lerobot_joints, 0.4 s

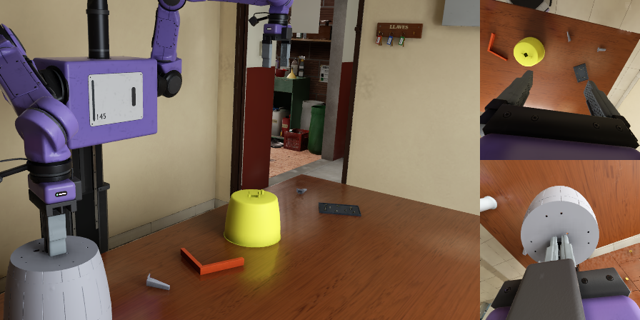R joints 126 38 11 58 -10 -81 -65, 585 -504 251, 0 0 -100, 97 -24 0, 7. L joints 169 -10 -41 93 47 -104 -8, 406 426 522, 0 0 -100, 0 100 0, 94. Torso joints 790. Base. Camera 1289 -927 619, -58 77 -26, 79 61 4
{"right_j1.pos": 126.3, "right_j2.pos": 37.6, "right_j3.pos": 10.5, "right_j4.pos": 57.9, "right_j5.pos": -9.5, "right_j6.pos": -80.8, "right_j7.pos": -65.4, "right_grip.pos": 8, "left_j1.pos": 169.5, "left_j2.pos": -10.4, "left_j3.pos": -40.8, "left_j4.pos": 92.8, "left_j5.pos": 47.4, "left_j6.pos": -104.0, "left_j7.pos": -8.1, "left_grip.pos": 100, "t1.pos": 790.3, "forward.pos": 0.0, "left.pos": 0.0, "turn_left.pos": 0.0}

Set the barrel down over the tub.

{"right_j1.pos": 130.9, "right_j2.pos": 36.7, "right_j3.pos": 9.9, "right_j4.pos": 58.1, "right_j5.pos": -7.6, "right_j6.pos": -86.1, "right_j7.pos": -62.9, "right_grip.pos": 5, "left_j1.pos": 169.5, "left_j2.pos": -10.4, "left_j3.pos": -40.9, "left_j4.pos": 92.8, "left_j5.pos": 47.3, "left_j6.pos": -103.9, "left_j7.pos": -8.2, "left_grip.pos": 100, "t1.pos": 790.4, "forward.pos": 0.0, "left.pos": 0.0, "turn_left.pos": 0.0}
